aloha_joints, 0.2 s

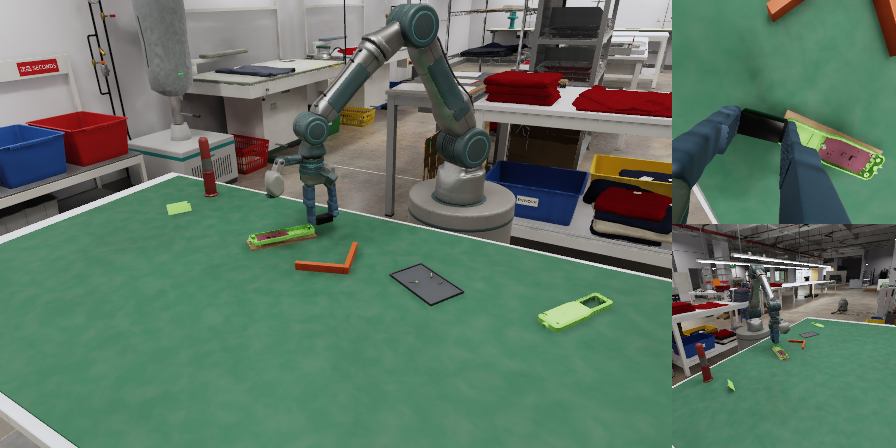R joints 32 26 107 1 45 87, 472 -275 53, 2 -1 -100, 87 -50 2, 53. Torso joints 14. Base. Camera 1448 383 588, -78 -47 -43, -50 86 -2
[0.562, 0.447, 1.875, 0.013, 0.793, 1.522, 0.58, 0.014, 0.000, 0.000, 0.000]

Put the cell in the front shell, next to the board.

[0.577, 0.521, 1.744, 0.010, 0.841, 1.588, 0.49, 0.014, 0.000, 0.000, 0.000]
